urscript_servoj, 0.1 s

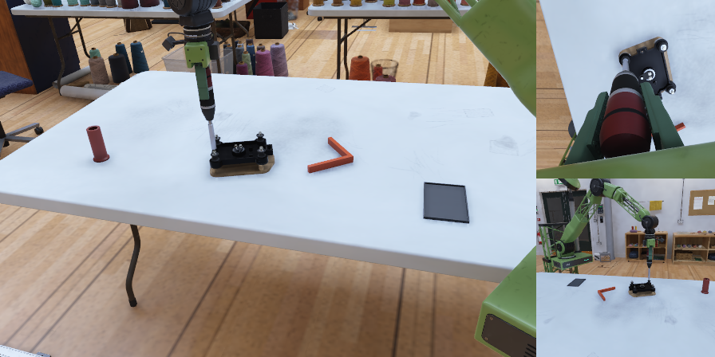R joints -9 43 84 1 52 -36, 950 144 225, 0 0 -100, 71 -71 0, 38. Torso joints 616. Base. Camera 1 750 653, 66 -54 -52, -67 -74 -7
servoj([-0.1586, 0.7516, 1.4691, 0.0107, 0.9113, -0.6308])
rq_move(163)
set_torso([0.616])
set_base([0.000, 0.000, 0.0000])

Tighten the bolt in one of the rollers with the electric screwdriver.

servoj([-0.1586, 0.7543, 1.4711, 0.0106, 0.9065, -0.6306])
rq_move(255)
